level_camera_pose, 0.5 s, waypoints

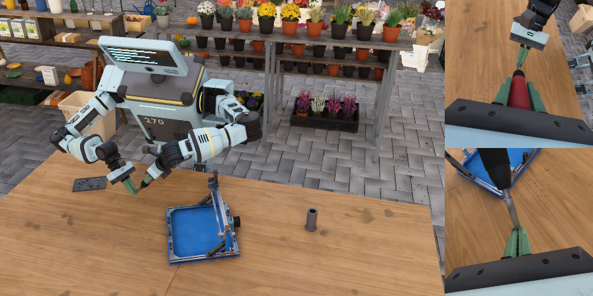R -393 1124 1466, 51 78 -36, -58 1 -81, 3. L -302 1003 1402, -53 77 37, 52 -6 85, 31. Base. Camera 1190, -1 53 85, 100 2 0
R402781617551578464442501419003 L424751601447577537552494585031 B500500500

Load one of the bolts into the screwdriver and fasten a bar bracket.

R402781616551578464442501419015 L424751601448577537552494585000
